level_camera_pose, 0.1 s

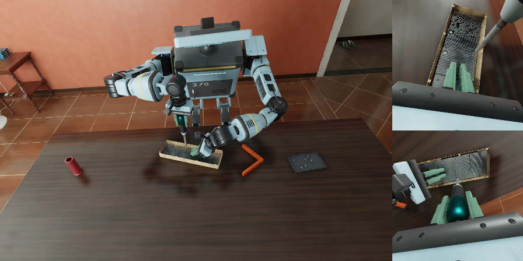R -120 700 777, 0 100 -1, -96 0 27, 34. L -79 853 728, -68 71 19, 27 0 96, 8. Base. Camera 887, -6 69 72, 100 8 0
R470675444500600499404500527034 L480713432432571519527500596008 B500500500

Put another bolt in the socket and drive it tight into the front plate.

R470676444500600499404500527020 L480713432432571519527500596009
